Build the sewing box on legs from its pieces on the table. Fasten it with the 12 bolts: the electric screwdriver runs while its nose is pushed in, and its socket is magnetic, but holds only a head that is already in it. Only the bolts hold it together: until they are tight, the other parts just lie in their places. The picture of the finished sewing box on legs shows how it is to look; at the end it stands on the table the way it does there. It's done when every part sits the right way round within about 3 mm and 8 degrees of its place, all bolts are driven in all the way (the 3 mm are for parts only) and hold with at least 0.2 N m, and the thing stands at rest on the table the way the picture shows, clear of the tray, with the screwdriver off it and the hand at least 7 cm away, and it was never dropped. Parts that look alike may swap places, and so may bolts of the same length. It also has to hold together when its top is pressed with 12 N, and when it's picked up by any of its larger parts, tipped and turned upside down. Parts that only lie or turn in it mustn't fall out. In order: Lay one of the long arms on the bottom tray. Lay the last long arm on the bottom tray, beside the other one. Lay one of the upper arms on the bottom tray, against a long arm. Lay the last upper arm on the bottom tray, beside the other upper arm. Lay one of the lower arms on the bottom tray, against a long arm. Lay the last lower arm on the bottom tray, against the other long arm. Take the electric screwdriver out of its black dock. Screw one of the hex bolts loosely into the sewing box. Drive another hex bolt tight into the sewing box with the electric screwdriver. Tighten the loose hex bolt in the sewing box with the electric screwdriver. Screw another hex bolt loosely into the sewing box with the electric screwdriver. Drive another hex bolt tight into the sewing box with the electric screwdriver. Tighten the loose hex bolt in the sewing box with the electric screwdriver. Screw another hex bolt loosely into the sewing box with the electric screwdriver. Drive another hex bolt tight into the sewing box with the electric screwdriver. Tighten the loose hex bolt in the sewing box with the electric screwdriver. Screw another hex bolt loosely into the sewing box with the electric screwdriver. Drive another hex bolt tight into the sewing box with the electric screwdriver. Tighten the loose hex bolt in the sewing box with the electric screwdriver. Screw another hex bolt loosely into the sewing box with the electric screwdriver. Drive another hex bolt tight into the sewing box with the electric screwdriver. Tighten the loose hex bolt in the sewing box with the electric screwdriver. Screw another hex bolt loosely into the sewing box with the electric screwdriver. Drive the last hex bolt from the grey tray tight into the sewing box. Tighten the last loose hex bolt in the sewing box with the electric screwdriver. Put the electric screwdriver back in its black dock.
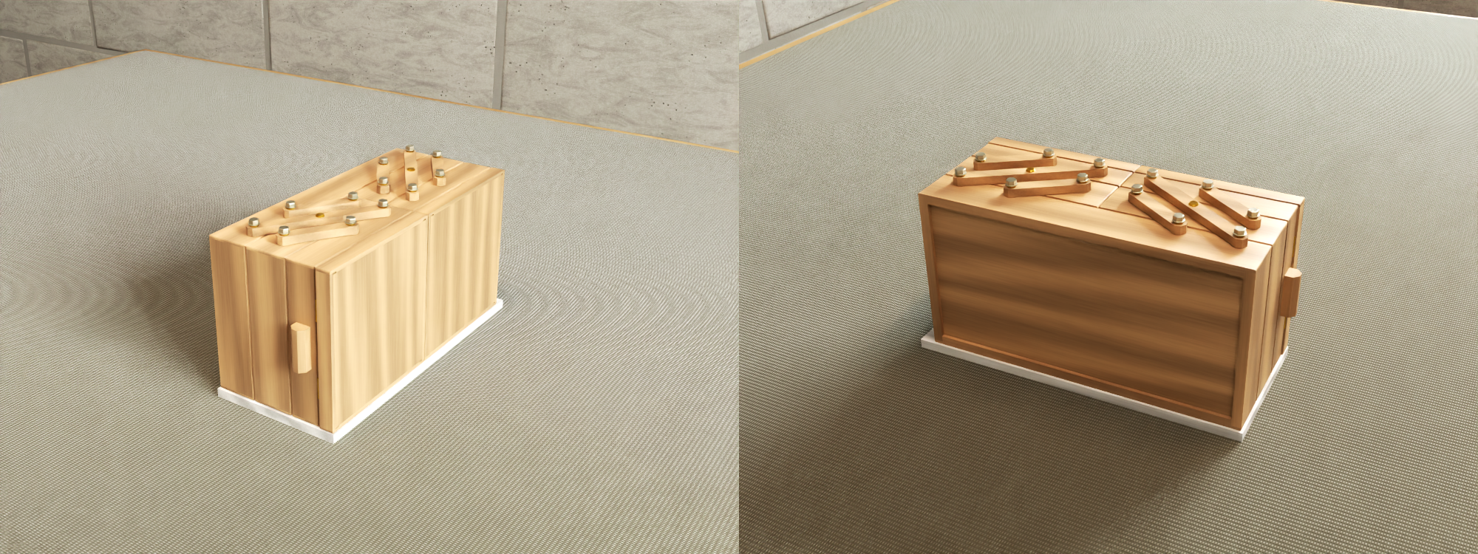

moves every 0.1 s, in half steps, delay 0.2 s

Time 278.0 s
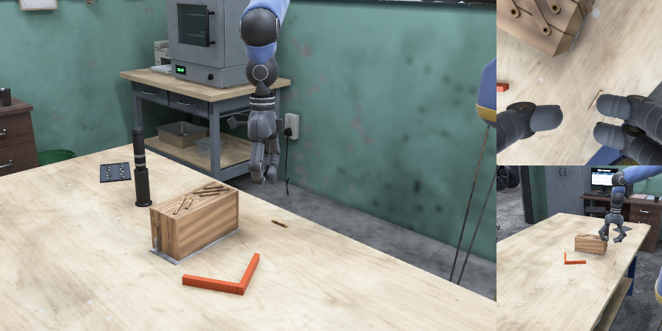C522 R513619520502600493537506593030t500473659i515525660m485525660e526491624

R535562498508536500500
R531556498506532501500
R524546502506524501500
R516526501504516503500
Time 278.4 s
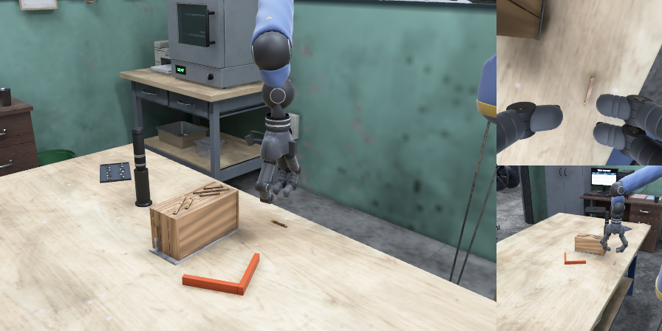C522 R519631520501600498558501581030t500473659i515525660m485525660e522496616

R510510502
hold
R502496498500500500500
hold
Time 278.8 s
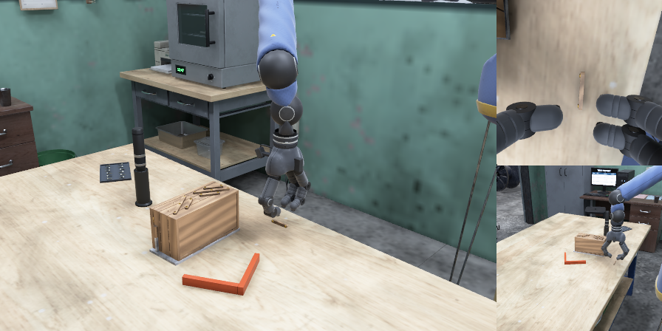C522 R522636520500600500566500575030t500473659i515525660m485525660e521498614

hold
hold
hold
hold
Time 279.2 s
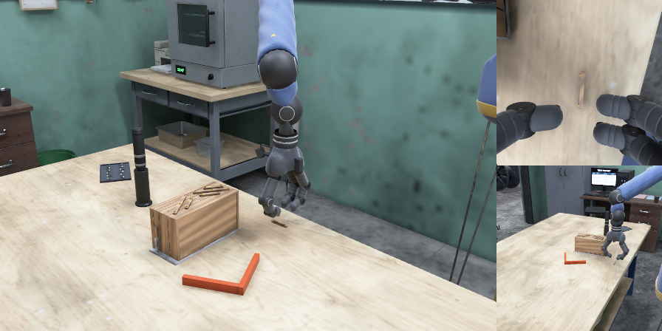C522 R522637520500600500566500575030t500473659i515525660m485525660e521498614

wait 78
R502502502
R502516511
R503532519
R505534519
R503528517
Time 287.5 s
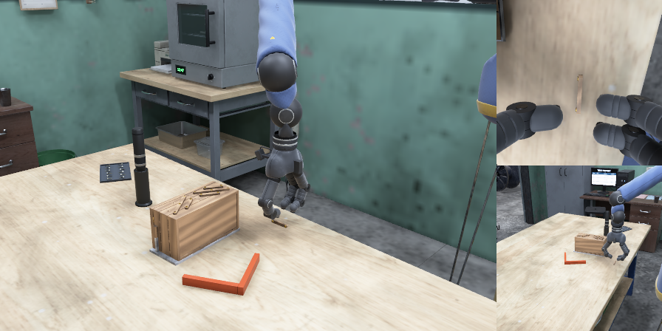C522 R521641522500600500566500575030t500473659i515525660m485525660e521500615

R504520509
R503514505
R504510501
R504508501
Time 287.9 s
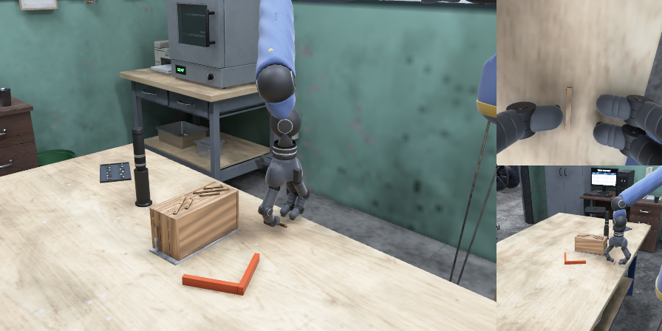C522 R522646525500600500566500575030t500473659i515525660m485525660e522502616

R506502503
R507498505
R509496506
R507494505
